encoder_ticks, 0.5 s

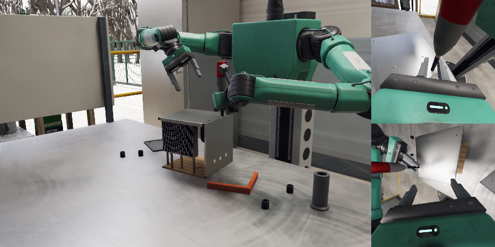R joints 99 46 -93 116 -70 57 45, 510 -64 297, 1 58 -81, 37 -76 -54, 90. L joints 59 45 -63 98 -49 77 108, 506 100 217, -44 -79 -42, -89 46 6, 24. Torso joints 616. Camera 1343 864 438, -64 -73 -24, -75 67 -3
3175,2576,995,3372,1254,2700,2558,90,2717,2561,1334,3169,1494,2920,3274,24,616

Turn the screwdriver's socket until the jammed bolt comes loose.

3175,2576,995,3373,1254,2700,2558,90,2759,2468,1310,3053,1521,3129,3154,24,616
